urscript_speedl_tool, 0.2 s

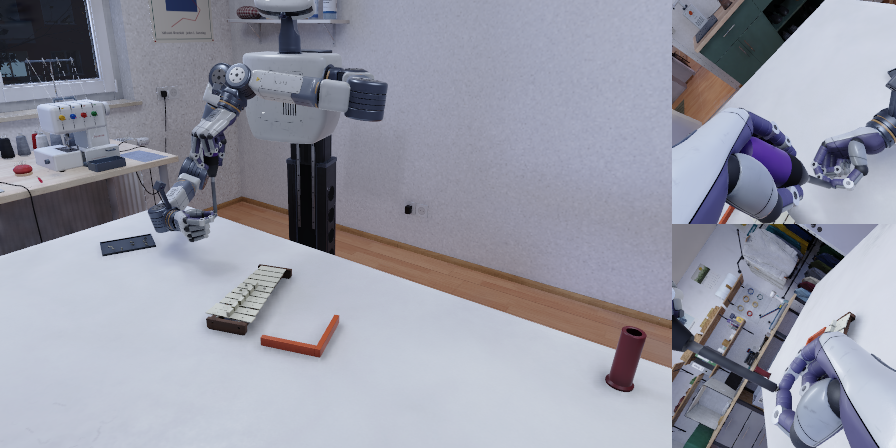R -312 473 1202, 99 -17 -1, -1 0 -100, 0, tips 17 40 106, 19 52 108, 7 45 63, -10 43 56, -22 41 51. L -320 326 1204, 1 100 1, 73 -1 69, 27, tips 14 -23 124, 24 -64 125, 6 -65 125, -10 -44 56, -22 -42 51. Base. Camera 617, 0 38 93, 100 -1 0

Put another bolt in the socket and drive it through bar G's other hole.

speedl(in_tool([0.000, 0.000, 0.000, 0.00, 0.00, 0.00]), a=5) # right
rq_move(255) # right
set_thumb([0.000, 0.000, 0.000]) # right
set_index([0.000, 0.000, 0.000]) # right
set_middle([0.000, 0.000, 0.000]) # right
set_ring([0.000, 0.000, 0.000]) # right
set_little([0.000, 0.000, 0.000]) # right
speedl(in_tool([0.001, -0.005, 0.004, -0.03, -0.01, -0.19]), a=5) # left
rq_move(222) # left
set_thumb([0.000, 0.000, 0.000]) # left
set_index([0.000, 0.000, 0.000]) # left
set_middle([0.000, 0.000, 0.000]) # left
set_ring([0.000, 0.000, 0.000]) # left
set_little([0.000, 0.000, 0.000]) # left
set_base([0.000, 0.000, 0.00])
